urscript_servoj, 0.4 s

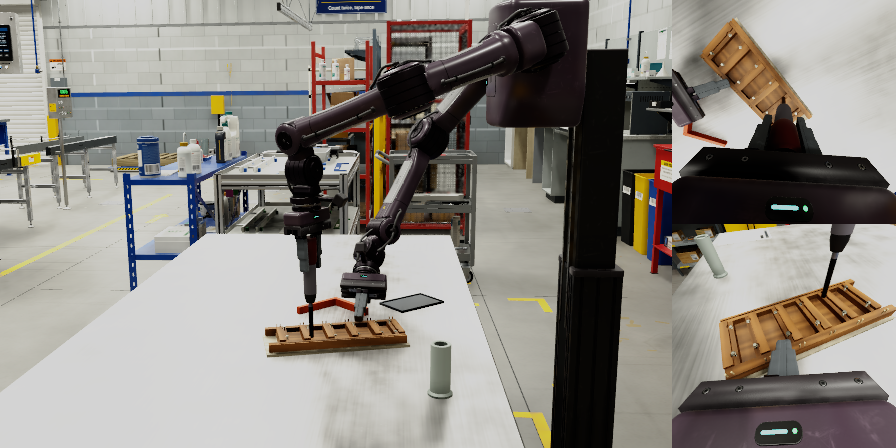R joints 42 9 -114 40 8 33 -130, 437 73 801, 8 85 -51, 100 -9 1, 0. L joints 70 27 -92 62 -75 -11 -86, 536 193 955, -5 3 -100, 50 87 0, 34. Torso joints 925. Base. Camera 343 1708 1336, 9 -98 -19, -100 -9 -1
servoj([0.7296, 0.1599, -1.9867, 0.6925, 0.1344, 0.5713, -2.2721]) # right
rq_move(255) # right
servoj([1.2162, 0.4672, -1.5999, 1.0790, -1.3146, -0.1852, -1.4931]) # left
rq_move(176) # left
set_torso([0.925])
set_base([0.000, 0.000, 0.0000])

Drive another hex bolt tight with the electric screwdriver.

servoj([0.7283, 0.1596, -1.9916, 0.6926, 0.1278, 0.5616, -2.2721]) # right
servoj([1.2425, 0.4861, -1.5854, 1.1160, -1.3460, -0.1834, -1.4753]) # left
rq_move(255) # left
